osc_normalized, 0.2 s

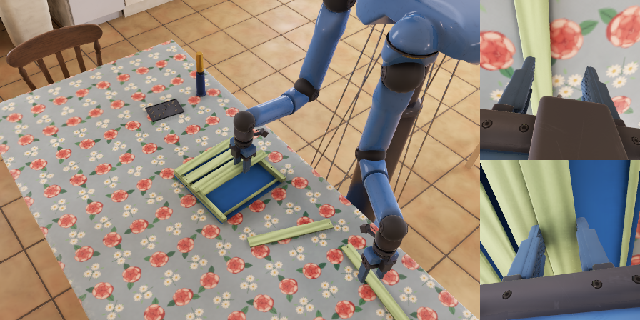R 451 -34 72, 1 0 -100, -42 91 0, 39. L 183 510 64, 12 10 -99, 99 1 12, 58. Base. Camera 818 1112 1414, -20 -64 -74, -96 27 2

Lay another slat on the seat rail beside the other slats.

[0.000, 0.000, 0.000, 0.000, 0.000, 0.000, 0.46, -0.154, 0.098, -0.032, 0.098, 0.130, 0.217, -0.24, 0.000, 0.000, 0.000]
